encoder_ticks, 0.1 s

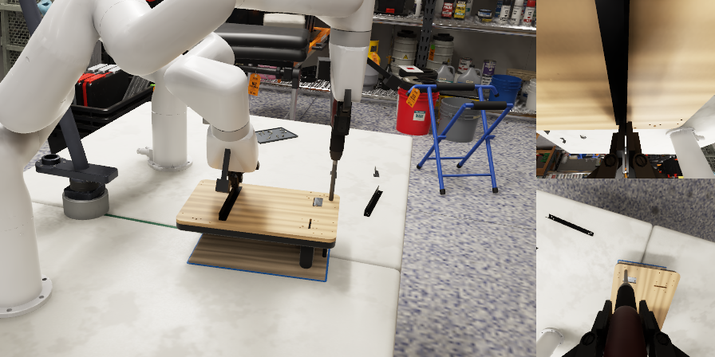R joints 18 36 34 64 -19 85 33, 551 59 276, 0 1 -100, 26 -97 -1, 34. L joints 121 53 -83 113 31 83 -62, 344 36 129, -6 47 -88, -99 -11 1, 1. Camera 670 -1010 610, -22 89 -40, 96 26 5
2248,2456,2432,2780,1836,3012,2419,34,3423,2651,1109,3339,2406,2992,1340,1

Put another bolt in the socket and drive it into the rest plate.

2246,2457,2431,2785,1837,3007,2420,0,3422,2651,1112,3340,2408,2989,1338,0
